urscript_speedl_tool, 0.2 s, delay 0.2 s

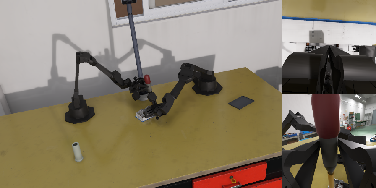R -42 896 1701, 86 -11 -49, -49 4 -87, 31. L -64 1056 1653, -51 46 73, -82 -1 -57, 0. Camera 1095, -5 49 87, 99 10 0

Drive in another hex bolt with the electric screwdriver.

speedl(in_tool([-0.031, -0.022, 0.000, 0.01, -0.02, -0.12]), a=5) # right
rq_move(175) # right
speedl(in_tool([0.000, 0.000, 0.000, 0.00, 0.00, 0.00]), a=5) # left
rq_move(255) # left
